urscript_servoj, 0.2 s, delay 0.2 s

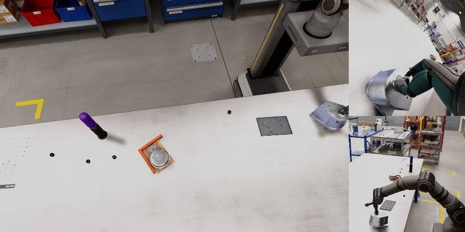R joints -17 41 -26 87 -26 42 75, 568 -115 114, -8 -5 -100, 48 -88 1, 12, tips 13 23 104, 12 58 105, 5 38 53. Torso joints 505. Base. Camera 881 -871 870, -46 2 -89, 12 99 -4
servoj([-0.2935, 0.7109, -0.4616, 1.5185, -0.4514, 0.7406, 1.3174])
rq_move(216)
set_thumb([0.013, 0.023, 0.104])
set_index([0.012, 0.058, 0.105])
set_middle([0.005, 0.038, 0.053])
set_torso([0.505])
set_base([0.000, 0.000, 0.0000])

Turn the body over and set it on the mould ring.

servoj([-0.2049, 0.6161, -0.3700, 1.6381, -0.5051, 0.4885, 1.0331])
rq_move(255)
set_thumb([0.014, 0.037, 0.099])
set_index([0.015, 0.042, 0.101])
set_middle([0.005, 0.038, 0.052])
